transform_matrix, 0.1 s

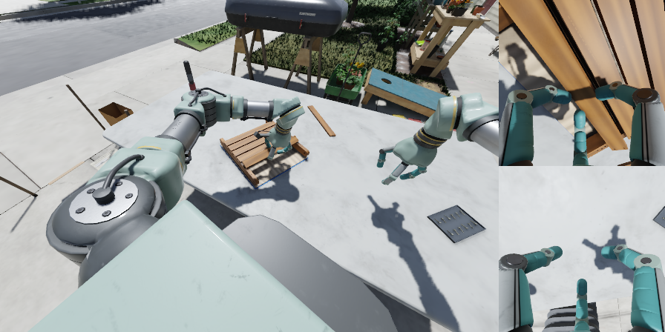R 649 -111 891, 0 0 -100, -59 -81 0, 66, tips 0 -41 143, 36 21 143, -35 21 143. L 553 291 813, 5 18 -98, 29 94 19, 35, tips 0 29 132, 19 -14 131, -18 -15 131. Base. Head 39 50. Camera 87 49 1349, 49 40 -77, 63 -78 0
right matrix: 0.811 -0.585 -0.004 0.649 -0.585 -0.811 0.000 -0.111 -0.003 0.002 -1.000 0.891; gripper: 0.066; thumb: 0.000 -0.041 0.143; index: 0.036 0.021 0.143; middle: -0.035 0.021 0.143
left matrix: -0.956 0.290 0.051 0.553 0.295 0.938 0.185 0.291 0.006 0.191 -0.982 0.813; gripper: 0.035; thumb: 0.000 0.029 0.132; index: 0.019 -0.014 0.131; middle: -0.018 -0.015 0.131
base: 0.000 0.000 0.000
head: 0.678 0.881

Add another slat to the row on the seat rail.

right matrix: 0.811 -0.585 -0.003 0.649 -0.585 -0.811 -0.001 -0.111 -0.002 0.002 -1.000 0.891; index: 0.035 0.021 0.143
left matrix: -0.956 0.290 0.051 0.553 0.295 0.938 0.185 0.291 0.005 0.192 -0.981 0.812; gripper: 0.020; thumb: 0.000 0.022 0.130; index: 0.017 -0.009 0.129; middle: -0.016 -0.009 0.129
